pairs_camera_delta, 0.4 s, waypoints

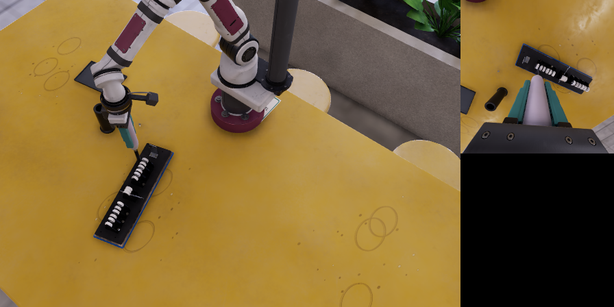R -259 -42 1130, 1 52 85, -2 85 -52, 29. Camera 1875, 0 -52 -85

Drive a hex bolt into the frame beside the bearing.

position x=+0 y=+6 z=+9 rotation rx=+0.1 ry=+0.1 rz=+0.1 grip=-29
